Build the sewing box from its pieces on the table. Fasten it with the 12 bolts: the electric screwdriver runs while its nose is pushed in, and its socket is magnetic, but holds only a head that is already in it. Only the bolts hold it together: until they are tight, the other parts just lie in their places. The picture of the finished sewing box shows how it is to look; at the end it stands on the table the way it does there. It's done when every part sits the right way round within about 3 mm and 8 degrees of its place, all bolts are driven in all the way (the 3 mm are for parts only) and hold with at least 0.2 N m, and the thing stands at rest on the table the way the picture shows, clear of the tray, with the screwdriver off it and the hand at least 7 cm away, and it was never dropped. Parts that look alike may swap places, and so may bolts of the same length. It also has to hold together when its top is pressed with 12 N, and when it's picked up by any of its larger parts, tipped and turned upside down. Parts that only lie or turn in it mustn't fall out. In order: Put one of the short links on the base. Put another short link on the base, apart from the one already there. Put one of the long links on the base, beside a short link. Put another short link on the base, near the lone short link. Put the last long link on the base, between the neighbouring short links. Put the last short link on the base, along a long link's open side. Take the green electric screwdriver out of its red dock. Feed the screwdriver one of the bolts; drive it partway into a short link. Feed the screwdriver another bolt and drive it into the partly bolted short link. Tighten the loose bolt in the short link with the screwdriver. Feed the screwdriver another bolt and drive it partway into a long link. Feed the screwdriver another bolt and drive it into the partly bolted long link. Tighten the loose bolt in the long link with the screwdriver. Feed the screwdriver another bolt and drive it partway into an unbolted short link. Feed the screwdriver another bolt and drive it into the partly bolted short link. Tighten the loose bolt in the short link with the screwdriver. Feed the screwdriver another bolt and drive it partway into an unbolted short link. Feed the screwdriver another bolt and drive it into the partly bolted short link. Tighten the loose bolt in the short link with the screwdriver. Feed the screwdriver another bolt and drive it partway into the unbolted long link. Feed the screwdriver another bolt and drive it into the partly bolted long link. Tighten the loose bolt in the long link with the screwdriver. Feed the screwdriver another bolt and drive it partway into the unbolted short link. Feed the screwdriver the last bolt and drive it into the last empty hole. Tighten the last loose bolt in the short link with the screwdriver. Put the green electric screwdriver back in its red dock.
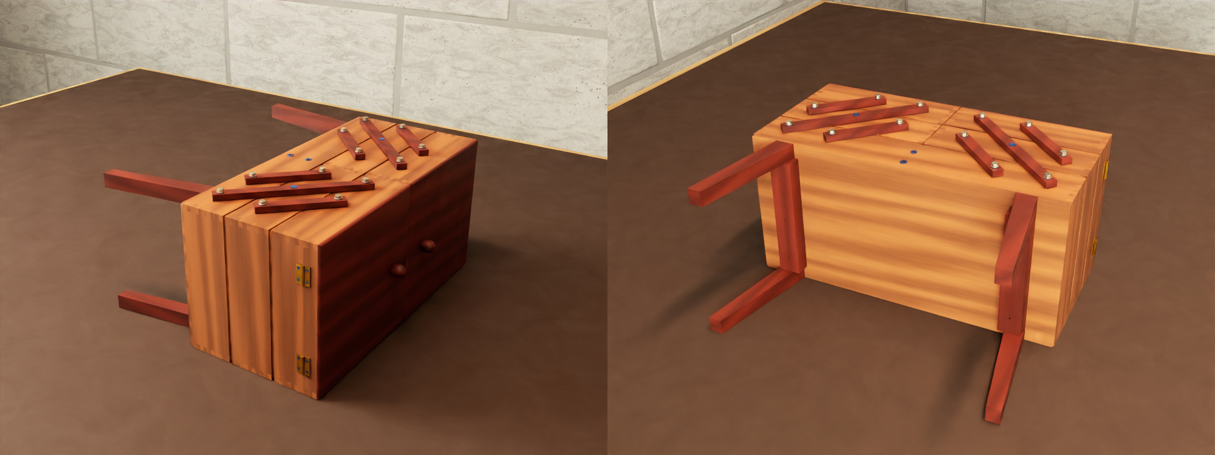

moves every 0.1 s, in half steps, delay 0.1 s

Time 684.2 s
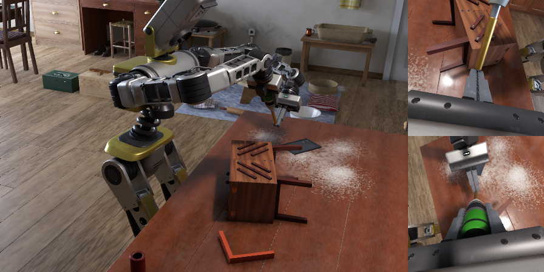C524 R562640649529581551587500450037e497602568 L573671666463567435413499549001e551628760

R505512508
hold
R501508505
R501506503
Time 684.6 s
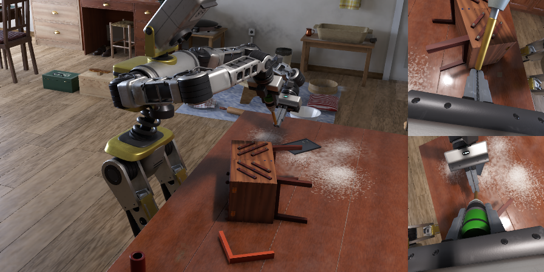C524 R563641649529581550587500450037e498602569 L573671666463567436413499549001e551628760

R499502502
R498498499
R498494499
R499492497
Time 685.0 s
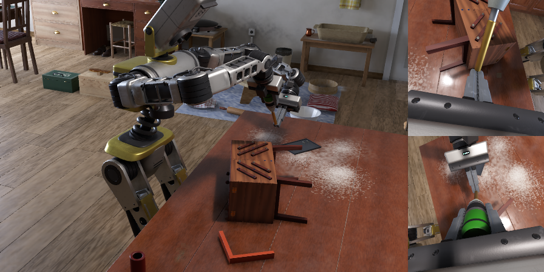C524 R563641649529581550587500450037e497602569 L572671666463567435413499549001e551628760

hold
hold
hold
hold
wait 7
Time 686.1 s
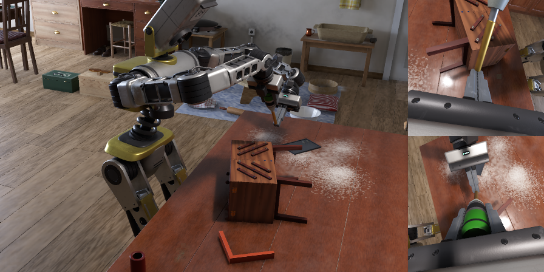C524 R563640649529581550587500450037e497602569 L572670666463566435413500550000e551628760

hold
hold
L498500499500500500514
L498500499500500500512
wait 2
R498498499
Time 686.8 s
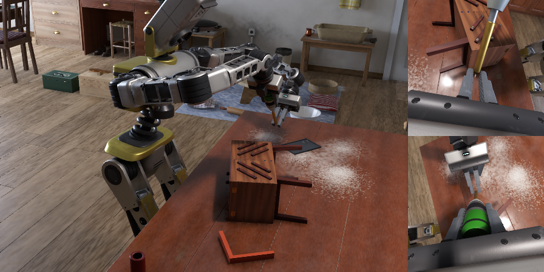C524 R563640649529581551587500450037e497602569 L572670665463566435413500550012e551628760

R497496498 L502500501
R498494496
R496488491 L504494505
R493482484499500502500 L507488511
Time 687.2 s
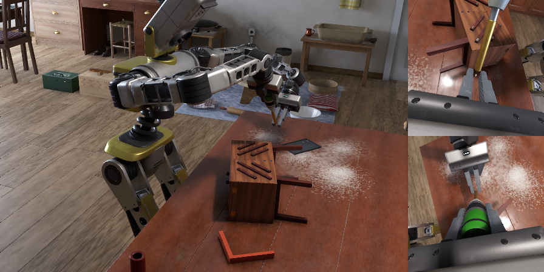C524 R562640648529581551587500450037e497602568 L572670666462566435413499550012e551628760

R491480469496500502500 L512488519507496497500
R491482453492500505500 L515494525513492494500
R491482437489500507500 L520508533526484488500
R491484429485500510500 L524522538538474483500
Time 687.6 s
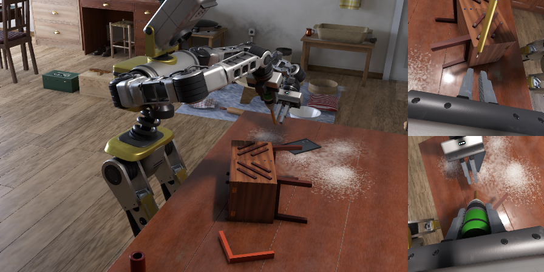C524 R561636640527584547587501450037e493600565 L575669670467572438411499546012e549626762

R487488427483500509500 L525530540546470481500
R486492429483500509500 L525532540550468483500
R491492429482500510500 L523532539550468486500
R495490430482500510500e489480498 L523532539551468489500
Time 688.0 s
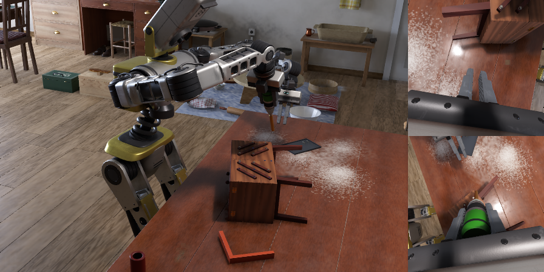C524 R558634624521591536586500450037e490597562 L580675679489592462403498524012e550625761

R495492427482500510500 L522532541549466492500
R491494425482500510500 L521530538545462494500
R489494424483500509500 L522524534533454499500
R490492427483500509500 L520518528519446500500
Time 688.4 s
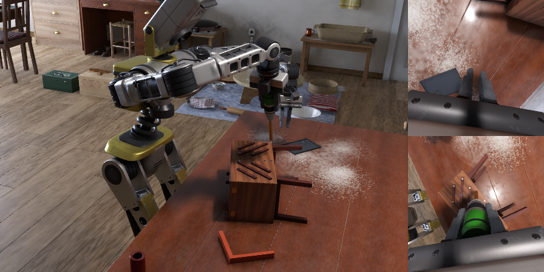C524 R557633609513596524587501450037e487594561 L585682687499600494400499497012e555625755

R489494428482500510500 L517516526509440501500
R490498431482500510500 L516514524502436501500
R491500429483500509500 L519512523500436500500
R492498428485500510500 L520512521500438500500
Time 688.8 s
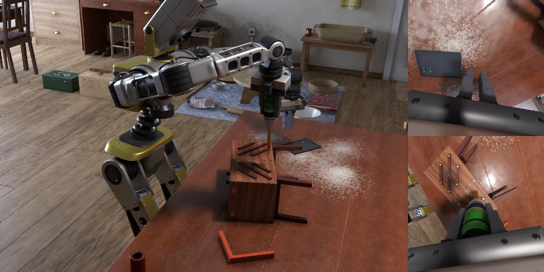C524 R555632593506599511586500450037e486593561 L589685693499600500412499453012e554626756

R495498434485500510500 L518512520500438500500
R501502444486500508500 L520512521500436500500
R506506462 L519512523500436500500
R509510477496500502500 L517512522500436500500e496494507
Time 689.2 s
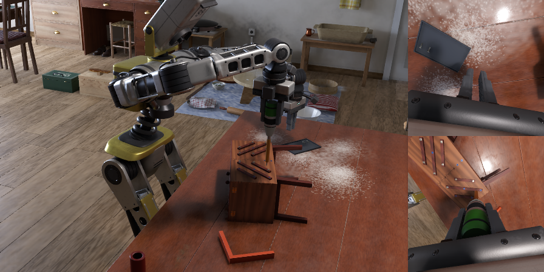C524 R554633579500600501587500450037e486593561 L593687697499600500443500418012e553627757

R506510490e503500502 L518514520500436500500
R505508496 L520514521499434497500
L518514520501436498500
L517514522500438500500
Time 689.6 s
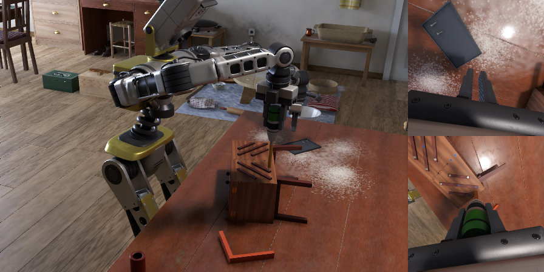C524 R556635577499600500587501450037e487593561 L597691702500600500488500401012e553626758

L518512520500438500500
L517514522500436500500
L517514522500436500500
L519512523500436500500
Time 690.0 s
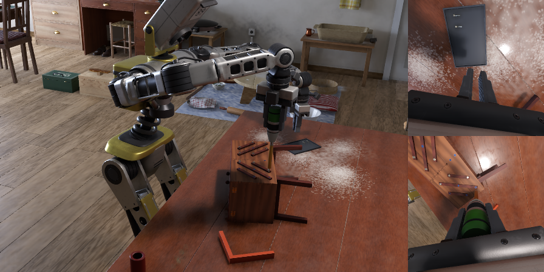C524 R556635577499600500587501450037e487593562 L601694706499600500534500406012e552627758

L519510523500436500500
L520512521500436500500
L518512520501436498500
L518512517501438498500
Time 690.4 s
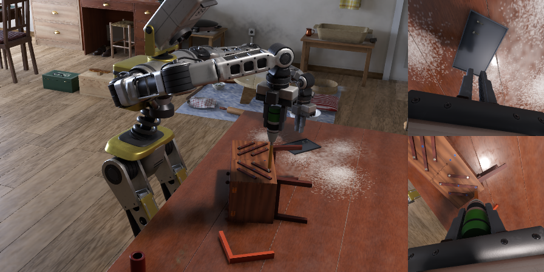C524 R556635577499600500587501450037e487593562 L605696711499600500574500433012e552628758

L518514520498438499500
L520514521498436499500
L519514523500436500500
L518514520500436500500
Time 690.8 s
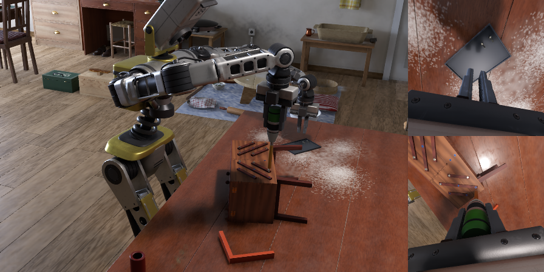C524 R556635577499600500587501450037e487593562 L610699716500600499597500474012e553629758

L518514520500436500500
L517514519500436500500
L518514517500440500500
L516514516500446500500
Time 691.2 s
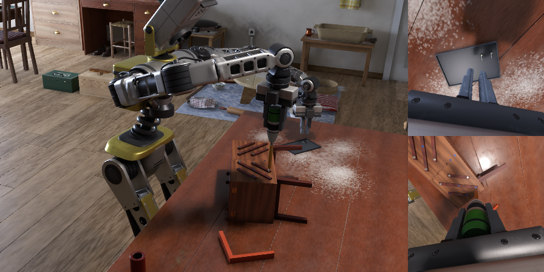C524 R556635577499600500587501450037e487593562 L613702720500600500598500521012e554630756

L511516513500462500500
L505518508500478500500
L501516505501490498500
L501512503
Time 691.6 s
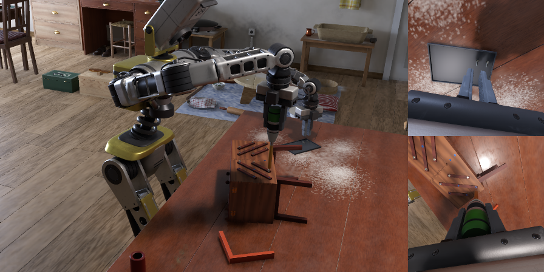C524 R556635577499600500587501450037e487593562 L615706722500600500589500545012e554631755

L501506503500500500500
L500502500
hold
hold
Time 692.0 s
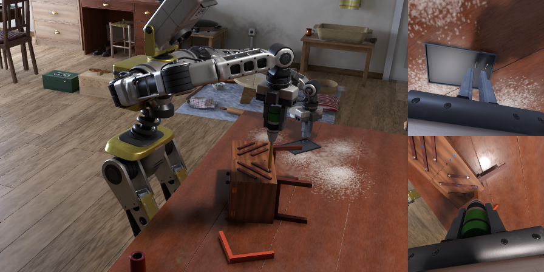C524 R556635577499600500587501450037e487593562 L615707722500600500589500545012e554632755

hold
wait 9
R502500501
R502506504
R503514507
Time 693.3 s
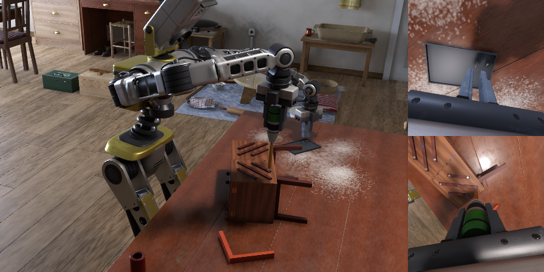C524 R556635577499600500587501450037e487594562 L615707722500600500589500545012e554632755

R504518509
R505516508
R502510504
R500506500
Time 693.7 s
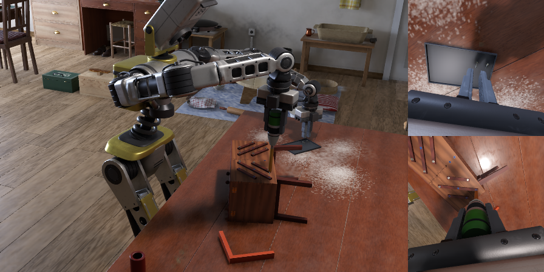C524 R557639579499600500587501450037e488595562 L615707722500600500589500545012e554632755

R500502500
R500500500
R500500500
R500502500
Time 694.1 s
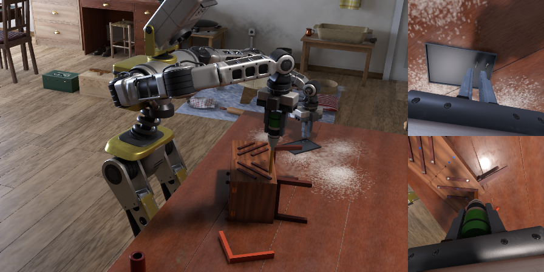C524 R557640579499600500587501450037e488596561 L615707722500600500589500545012e554632755

R500502500
R500502500
R502502501
hold
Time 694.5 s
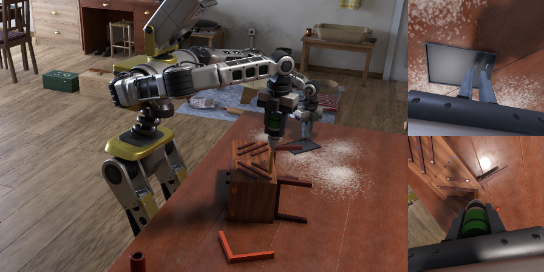C524 R557641579499600500587501450037e488596561 L615707722500600500589500545012e554632755

hold
hold
hold
hold
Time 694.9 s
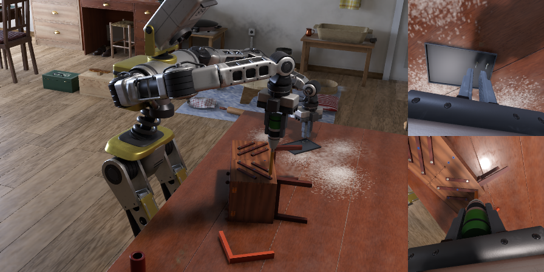C524 R557641579499600500587501450037e488596561 L615707722500600500589500545012e554632755

hold
hold
hold
R497500501
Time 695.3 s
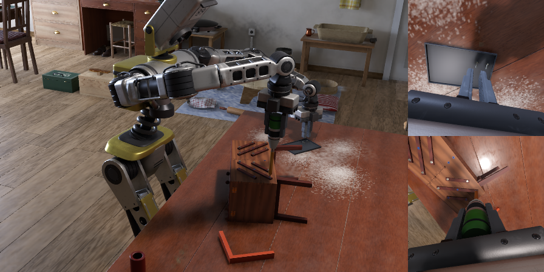C524 R557641579499600500587501450037e488596561 L615707722500600500589500545012e554632755

R497502501
R498502499
hold
R500500500
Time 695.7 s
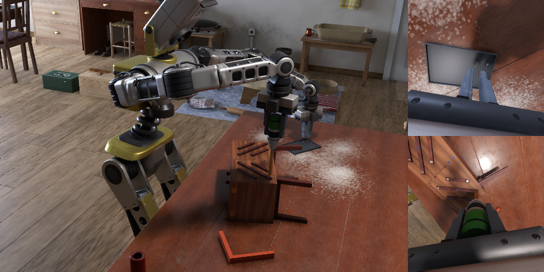C524 R557642579499600500587501450037e488596561 L615707722500600500589500545012e554632755

R499500502
R497502501
hold
R500500500
